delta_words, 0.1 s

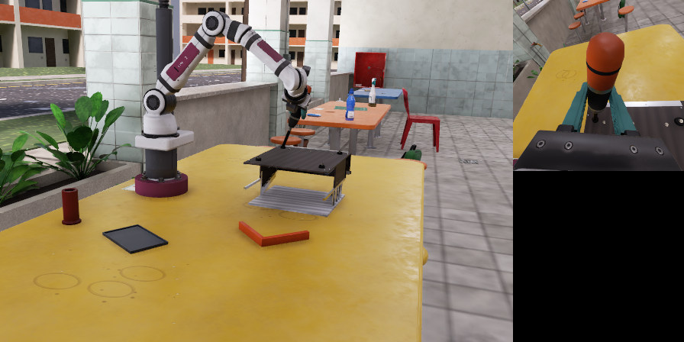R 141 176 1570, 13 48 87, 89 34 -32, 34. Camera 1193, 1 23 97, 100 -3 0

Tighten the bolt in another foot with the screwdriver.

R right 2 up 3 near 1 tipleft 1 close 32
